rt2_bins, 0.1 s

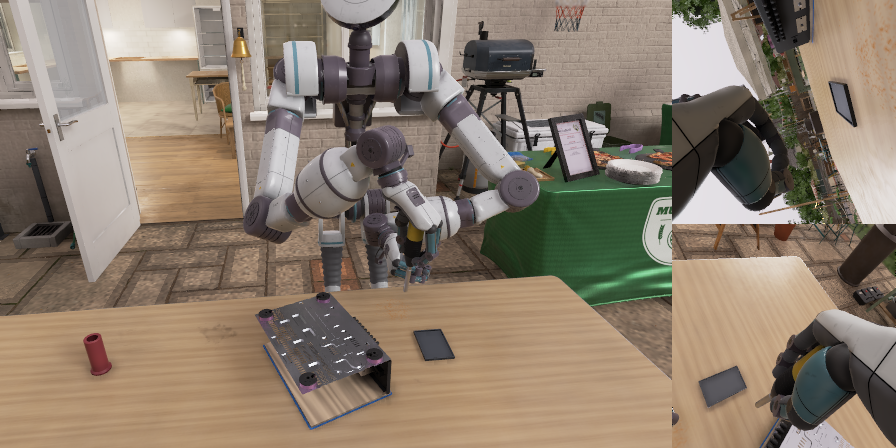R 630 23 305, -19 -5 -98, 79 58 -18, 24, tips 21 34 152, 34 77 154, 8 80 154. L 464 133 128, 57 79 -21, -82 55 -15, 0, tips 25 -51 132, 28 -66 134, 8 -55 84. Base. Camera 1485 -258 782, -90 11 -42, 13 99 -1

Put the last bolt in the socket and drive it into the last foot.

0 127 129 128 128 128 129 237 128 128 128 128 128 128 128 128 128 128 128 128 128 128 128 255 128 128 128 128 128 128 128 128 128 128 128 128
